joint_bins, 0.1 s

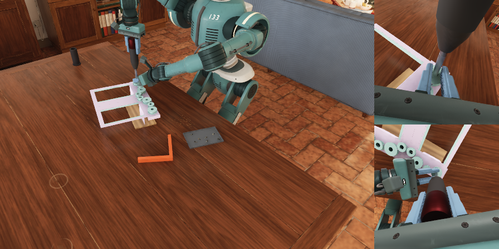R joints 129 37 -117 109 -61 80 39, 409 -147 1005, 0 0 -100, 39 -92 0, 38. L joints 96 14 -124 105 -20 -9 -68, 409 -143 856, 16 -86 -49, -98 -18 0, 17. Torso joints 325. Base. Camera 1015 897 1554, -52 -57 -64, -75 66 2

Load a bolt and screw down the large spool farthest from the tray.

128 128 128 128 128 128 128 64 128 128 128 128 128 128 128 38 128 128 128 128
